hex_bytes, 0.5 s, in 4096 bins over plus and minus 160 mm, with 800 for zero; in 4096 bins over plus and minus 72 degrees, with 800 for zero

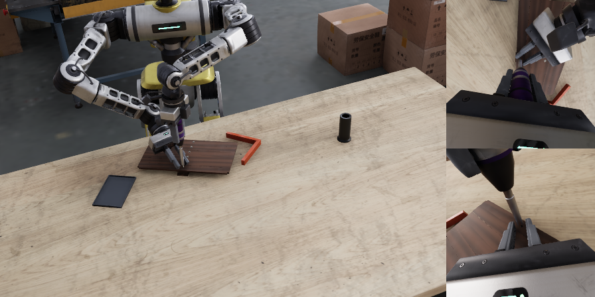R -213 1104 1447, 50 50 -71, -82 0 -57, 22. L -208 989 1439, 0 100 0, 34 0 94, 33. Base. Camera 1139, -4 59 81, 100 7 0

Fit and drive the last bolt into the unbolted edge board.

800800800800800800CC48117F780D800800800DC5800800800
